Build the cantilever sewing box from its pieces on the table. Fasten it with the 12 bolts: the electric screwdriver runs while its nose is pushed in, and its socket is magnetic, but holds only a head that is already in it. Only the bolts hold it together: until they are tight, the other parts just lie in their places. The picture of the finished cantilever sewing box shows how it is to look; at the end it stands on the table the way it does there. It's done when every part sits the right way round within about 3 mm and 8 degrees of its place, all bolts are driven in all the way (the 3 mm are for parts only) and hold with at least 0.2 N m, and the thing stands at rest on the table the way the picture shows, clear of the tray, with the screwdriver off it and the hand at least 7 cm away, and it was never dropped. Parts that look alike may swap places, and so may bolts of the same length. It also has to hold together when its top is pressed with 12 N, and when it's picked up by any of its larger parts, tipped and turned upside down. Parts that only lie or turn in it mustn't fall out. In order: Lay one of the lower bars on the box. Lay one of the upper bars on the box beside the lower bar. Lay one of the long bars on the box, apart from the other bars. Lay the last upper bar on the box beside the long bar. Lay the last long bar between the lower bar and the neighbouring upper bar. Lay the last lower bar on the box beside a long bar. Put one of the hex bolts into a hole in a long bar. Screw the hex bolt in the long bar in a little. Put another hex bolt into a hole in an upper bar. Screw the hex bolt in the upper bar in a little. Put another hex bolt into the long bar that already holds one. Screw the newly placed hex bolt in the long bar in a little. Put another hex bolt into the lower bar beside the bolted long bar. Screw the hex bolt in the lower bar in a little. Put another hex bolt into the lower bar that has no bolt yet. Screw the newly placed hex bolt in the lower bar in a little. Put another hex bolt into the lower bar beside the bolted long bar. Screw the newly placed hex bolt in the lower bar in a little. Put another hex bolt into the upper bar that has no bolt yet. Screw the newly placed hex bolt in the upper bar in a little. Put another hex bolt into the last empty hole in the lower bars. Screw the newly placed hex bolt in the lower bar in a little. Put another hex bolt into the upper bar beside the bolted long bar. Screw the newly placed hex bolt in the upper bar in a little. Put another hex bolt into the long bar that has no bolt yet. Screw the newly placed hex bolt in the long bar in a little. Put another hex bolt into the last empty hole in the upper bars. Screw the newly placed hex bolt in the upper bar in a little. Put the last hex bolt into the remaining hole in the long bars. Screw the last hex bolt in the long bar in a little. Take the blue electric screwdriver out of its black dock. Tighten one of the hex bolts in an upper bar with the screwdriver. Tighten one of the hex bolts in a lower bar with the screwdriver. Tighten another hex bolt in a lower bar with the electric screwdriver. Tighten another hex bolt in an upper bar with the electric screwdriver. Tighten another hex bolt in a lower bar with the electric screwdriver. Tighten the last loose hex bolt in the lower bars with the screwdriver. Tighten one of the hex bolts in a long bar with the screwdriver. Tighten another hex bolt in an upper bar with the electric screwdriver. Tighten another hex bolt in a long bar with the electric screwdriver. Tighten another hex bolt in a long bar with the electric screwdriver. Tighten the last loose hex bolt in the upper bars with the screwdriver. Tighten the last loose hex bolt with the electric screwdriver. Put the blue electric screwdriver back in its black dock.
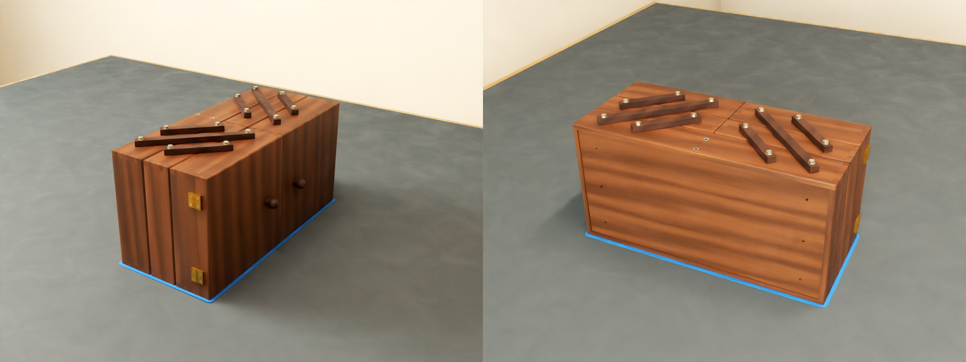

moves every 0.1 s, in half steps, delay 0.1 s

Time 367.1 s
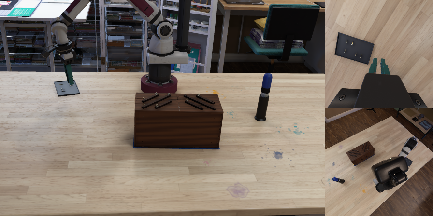C529 R408687641511599506551500414010

R479532601503522499500
R483528596503520499500
R491524580502516501500
R496520558502512501500
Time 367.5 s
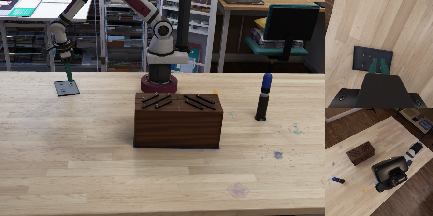C529 R405692658513599505539499408010

R500514536502508501500
R500510517
R501504504502502501500
hold
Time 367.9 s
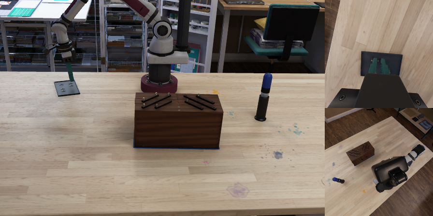C529 R405695665513599505534500406010

R500500500
hold
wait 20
R496504499500498500500
R492508497
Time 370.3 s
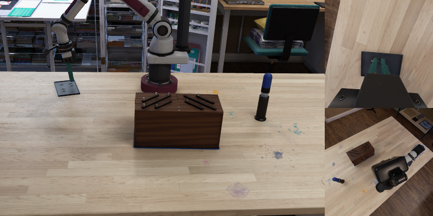C529 R404695665513599505535500406010

R487516495500496500500
R484524492500494500500
R487526493500494500500
R492522497
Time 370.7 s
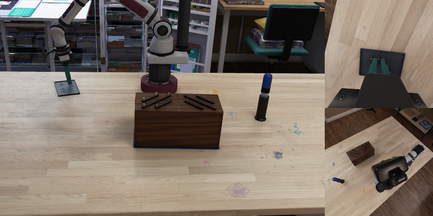C529 R402699664513599505538500407010

R496516499
R498510499
R500506500
hold
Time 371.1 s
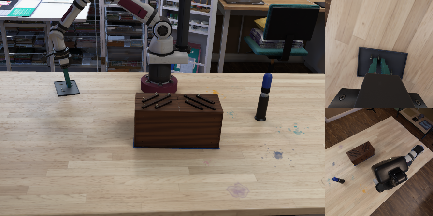C529 R401702663513599505538500408010

hold
R500504500500500500490
hold
hold
hold
